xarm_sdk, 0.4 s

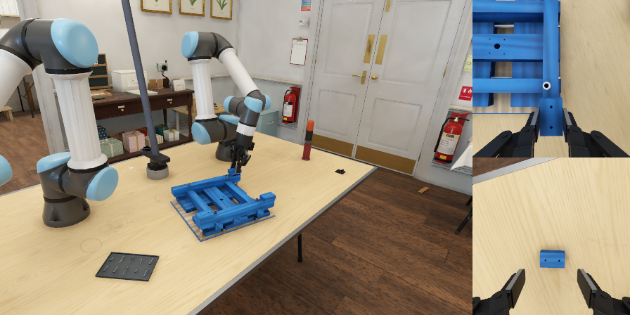R 346 -727 77, 0 1 -100, -97 26 0, 75. L 336 175 106, -7 -25 -97, -96 27 0, 31. Camera 1106 -685 624, -62 69 -38, 73 68 4
right.set_servo_cartesian([345.6, -727.2, 76.8, -180.0, 0.3, -105.0])
right.set_gripper_position(749)
left.set_servo_cartesian([335.7, 174.6, 105.7, 179.8, -15.2, -105.4])
left.set_gripper_position(313)

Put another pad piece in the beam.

right.set_servo_cartesian([345.5, -727.2, 76.8, -180.0, 0.3, -105.0])
left.set_servo_cartesian([336.5, 173.9, 94.8, 179.8, -15.2, -105.4])
left.set_gripper_position(216)
